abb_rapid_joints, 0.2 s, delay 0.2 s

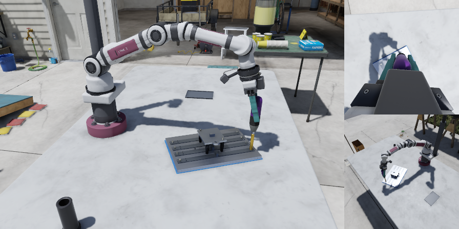R joints 9 59 42 -20 74 -21, 612 -92 918, 27 -3 -96, -15 -99 -1, 34. Camera 501 -946 1355, -19 87 -46, 98 20 -3
MoveAbsJ [8.6,59.1,42.4,-20.4,74.1,-20.8], vmax, fine, tool0;
g_MoveTo 33.6;

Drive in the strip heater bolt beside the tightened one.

MoveAbsJ [7.5,55.6,45.5,-20.8,74.4,-21.1], vmax, fine, tool0;
g_MoveTo 23.6;
